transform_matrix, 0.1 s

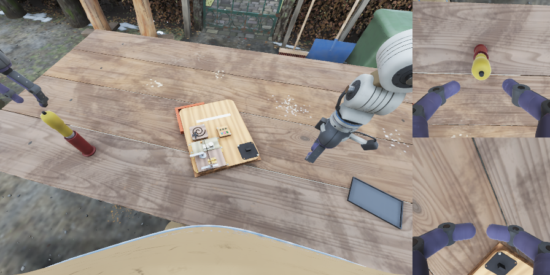R 339 -319 117, -1 0 -100, -77 64 0, 11, tips 0 -14 130, 0 13 131. L 409 446 270, -2 1 -100, 18 98 1, 51, tips 0 34 146, 0 -34 147. Base. Head 0 57. Camera 92 0 587, 54 0 -84, 0 -100 0
right matrix: -0.642 -0.767 -0.008 0.339 -0.767 0.642 -0.005 -0.319 0.009 0.003 -1.000 0.117; gripper: 0.011; thumb: 0.000 -0.014 0.130; index: 0.000 0.013 0.131
left matrix: -0.983 0.180 -0.021 0.409 0.180 0.984 0.014 0.446 0.023 0.010 -1.000 0.270; gripper: 0.051; thumb: 0.000 0.034 0.146; index: 0.000 -0.034 0.147
base: 0.000 0.000 0.000
head: -0.001 0.994

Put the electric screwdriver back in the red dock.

done
